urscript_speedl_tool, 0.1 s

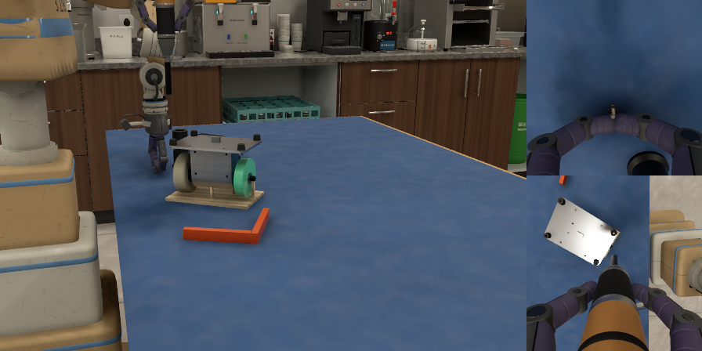R -196 21 1182, 0 100 0, -99 0 -16, 30, tips 0 -24 146, 0 23 146. L -260 375 1362, 0 100 0, -44 0 90, 0, tips 0 6 129, 0 -4 130. Base. Camera 1139, 0 27 96, 100 0 0

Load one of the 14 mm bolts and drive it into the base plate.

speedl(in_tool([0.000, 0.000, 0.000, 0.00, 0.00, 0.00]), a=5) # right
rq_move(224) # right
set_thumb([0.000, 0.000, 0.000]) # right
set_index([0.000, 0.000, 0.000]) # right
speedl(in_tool([0.000, 0.000, 0.000, 0.00, 0.00, 0.00]), a=5) # left
rq_move(255) # left
set_thumb([0.000, 0.000, 0.000]) # left
set_index([0.000, 0.000, 0.000]) # left
set_base([0.000, 0.000, 0.00])
